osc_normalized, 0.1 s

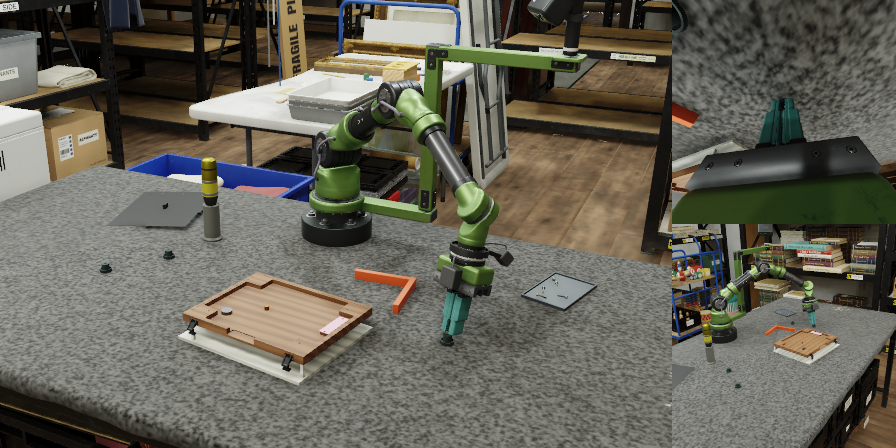R 370 417 31, 21 -8 -97, 40 91 1, 6. Camera 1615 794 731, -84 -41 -36, -44 90 1

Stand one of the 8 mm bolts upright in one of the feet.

[0.000, 0.000, -0.004, 0.000, 0.000, 0.000, 0.57]
